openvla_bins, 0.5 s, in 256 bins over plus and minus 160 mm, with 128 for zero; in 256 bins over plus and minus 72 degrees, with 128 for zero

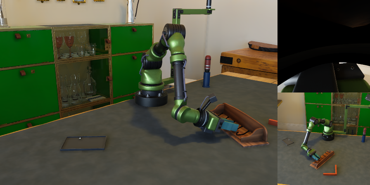R 354 125 1005, 93 24 29, -22 -27 94, 23. Camera 443, 0 -96 -29

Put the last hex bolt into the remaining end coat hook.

128 123 127 128 128 128 63
